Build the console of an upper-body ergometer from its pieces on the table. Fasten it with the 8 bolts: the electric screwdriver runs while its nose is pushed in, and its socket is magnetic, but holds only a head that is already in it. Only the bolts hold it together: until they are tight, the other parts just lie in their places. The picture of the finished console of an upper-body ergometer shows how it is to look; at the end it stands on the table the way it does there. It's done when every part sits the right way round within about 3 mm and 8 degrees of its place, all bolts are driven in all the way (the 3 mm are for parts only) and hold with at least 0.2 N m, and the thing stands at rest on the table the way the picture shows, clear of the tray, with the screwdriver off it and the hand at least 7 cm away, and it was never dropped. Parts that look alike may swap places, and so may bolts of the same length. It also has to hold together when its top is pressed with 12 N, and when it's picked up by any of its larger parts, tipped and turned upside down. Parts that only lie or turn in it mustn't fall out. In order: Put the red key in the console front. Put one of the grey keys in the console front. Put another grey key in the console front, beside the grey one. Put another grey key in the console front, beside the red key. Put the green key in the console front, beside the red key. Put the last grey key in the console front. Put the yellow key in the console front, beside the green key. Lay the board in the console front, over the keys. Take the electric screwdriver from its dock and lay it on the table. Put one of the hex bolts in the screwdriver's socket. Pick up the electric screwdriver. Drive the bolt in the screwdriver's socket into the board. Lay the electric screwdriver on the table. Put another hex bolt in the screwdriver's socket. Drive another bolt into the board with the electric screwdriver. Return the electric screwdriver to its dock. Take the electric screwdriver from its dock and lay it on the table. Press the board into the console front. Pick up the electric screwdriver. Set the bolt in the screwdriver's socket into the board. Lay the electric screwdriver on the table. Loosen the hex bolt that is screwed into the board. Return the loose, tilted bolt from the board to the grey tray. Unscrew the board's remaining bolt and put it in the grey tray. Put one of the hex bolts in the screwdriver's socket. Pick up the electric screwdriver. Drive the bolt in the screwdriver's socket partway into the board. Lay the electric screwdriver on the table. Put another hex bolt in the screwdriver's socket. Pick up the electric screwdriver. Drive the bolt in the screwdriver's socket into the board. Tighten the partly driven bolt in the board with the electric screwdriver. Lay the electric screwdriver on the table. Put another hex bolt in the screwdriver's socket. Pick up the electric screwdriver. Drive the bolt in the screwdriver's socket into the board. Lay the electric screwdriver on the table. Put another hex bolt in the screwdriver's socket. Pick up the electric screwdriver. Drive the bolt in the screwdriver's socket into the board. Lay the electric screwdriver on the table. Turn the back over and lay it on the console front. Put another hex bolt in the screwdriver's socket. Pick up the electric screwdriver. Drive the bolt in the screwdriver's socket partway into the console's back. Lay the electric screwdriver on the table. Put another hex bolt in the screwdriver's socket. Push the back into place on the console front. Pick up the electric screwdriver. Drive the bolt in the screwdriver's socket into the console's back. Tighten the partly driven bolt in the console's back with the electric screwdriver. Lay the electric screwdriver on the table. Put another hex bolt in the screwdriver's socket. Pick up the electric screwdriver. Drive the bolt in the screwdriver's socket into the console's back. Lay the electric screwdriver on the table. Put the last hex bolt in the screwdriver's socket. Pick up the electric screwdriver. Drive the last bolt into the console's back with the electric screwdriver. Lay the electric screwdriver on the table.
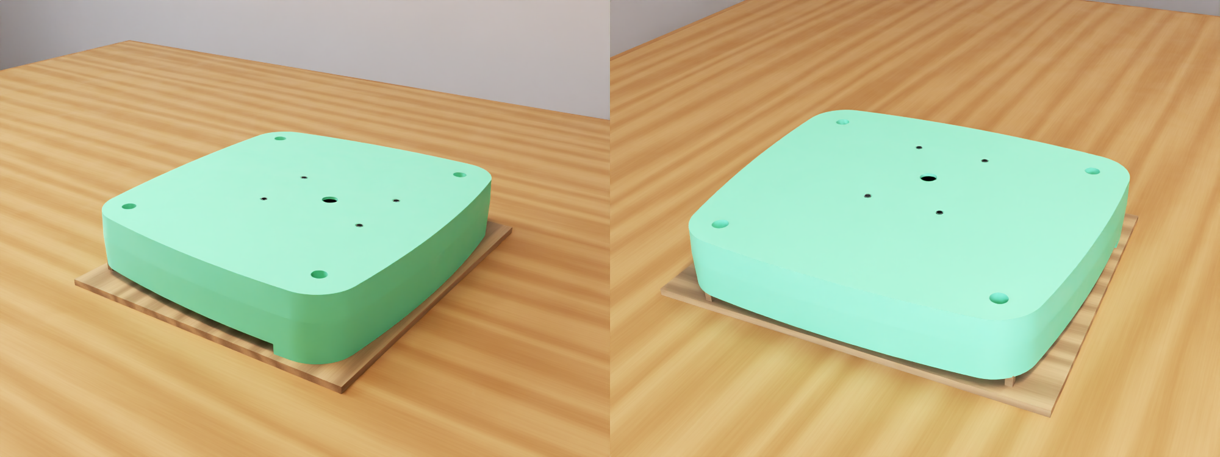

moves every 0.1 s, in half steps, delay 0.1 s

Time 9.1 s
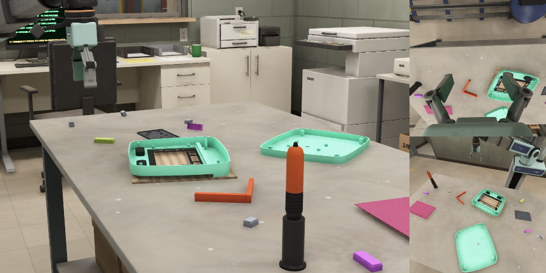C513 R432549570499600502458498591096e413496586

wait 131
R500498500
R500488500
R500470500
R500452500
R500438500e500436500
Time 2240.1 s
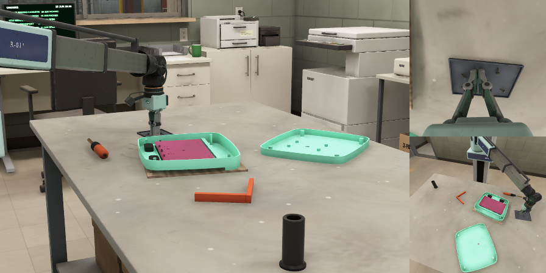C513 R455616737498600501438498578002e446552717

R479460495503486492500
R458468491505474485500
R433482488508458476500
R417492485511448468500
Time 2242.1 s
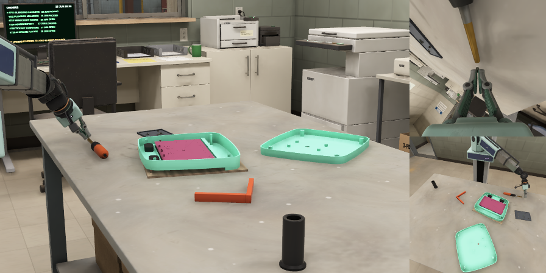C513 R401612727534575556419554477002e377561671

hold
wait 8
R502500493
R503498486499500498500
R503498480
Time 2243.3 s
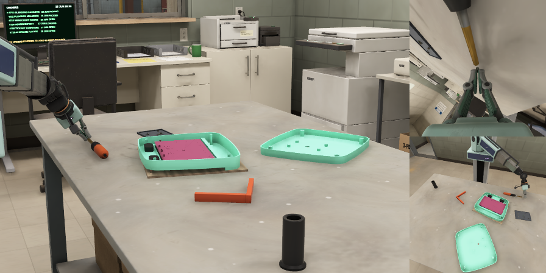C513 R401613726534575556419554477002e377562670

R503498480
R502498484
R504498488
R503500492
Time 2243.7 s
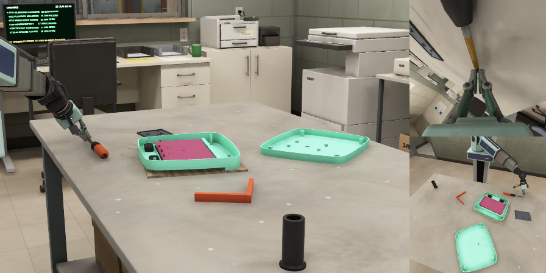C513 R402612723534575556419554476002e378561667

R503500492
R502498495499498503500
R504498494497498508500
R507496495489496517500
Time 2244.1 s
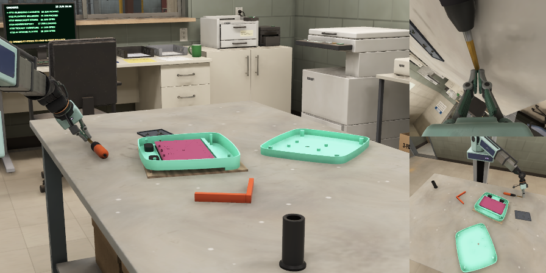C513 R402612722534575556419554476002e378561666

R507496497485496523500
R507496497477494530500
R506498498474492534500
R506498500471492537500
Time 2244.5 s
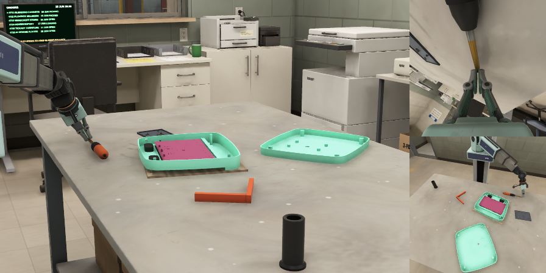C513 R403612721523583551414542470002e384557668

R504498500472492539500
R504498500474492538500
R506500500475492540500
R506502500475494540500
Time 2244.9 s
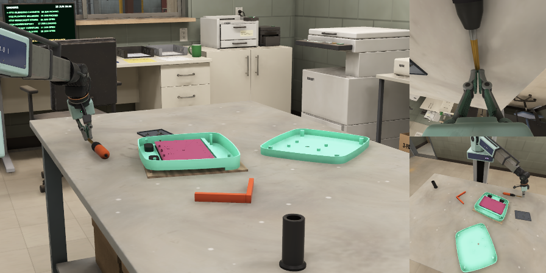C513 R403612721501593537409516461002e396552676

R506502500476496542500
R506502500477496541500
R508500499480496542500
R506502498480496542500
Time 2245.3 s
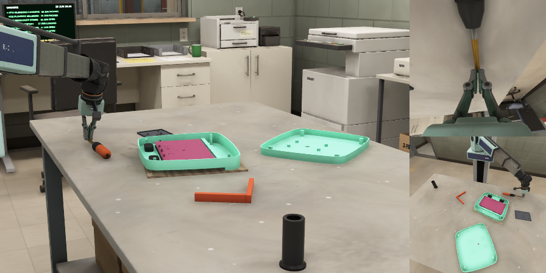C513 R403613721477595523410489458002e409551684

R506502498479496540500
R504502499477496541500
R506504500477496539500
R506504500478496537500
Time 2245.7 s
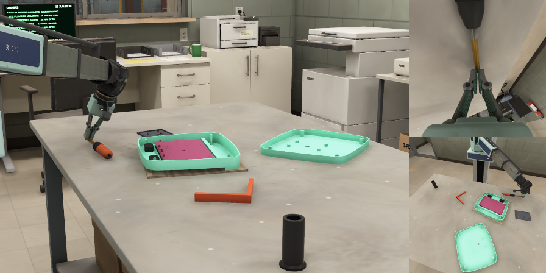C513 R403613720454588511417462458002e421555691

R506504498479496530500
R504502499487498510500
R499500498495500487500
R497498497505502468500
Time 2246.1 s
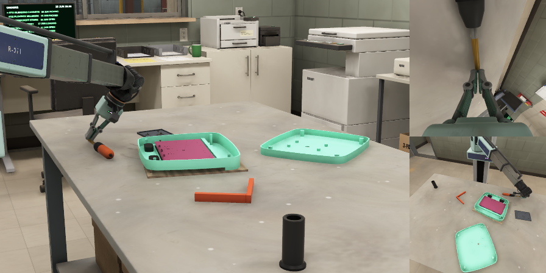C513 R404614720439579500427444462002e430560698

R495498498510502460500
R497498497515500456500
R497496497515500456500
R494496500516500459500
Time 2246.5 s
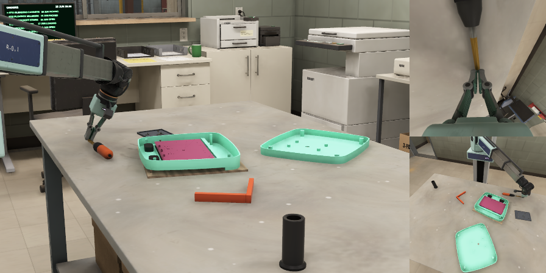C513 R404614720457590504416462461002e420554695

R493496505515500466500
R494496507510500477500
hold
hold
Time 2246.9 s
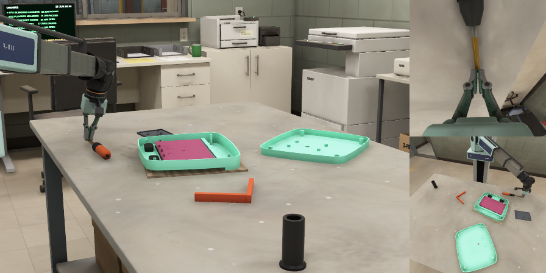C513 R403613720475596511411482459002e409551690

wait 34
R501500502500500500514
R501500502500500500505
hold
hold
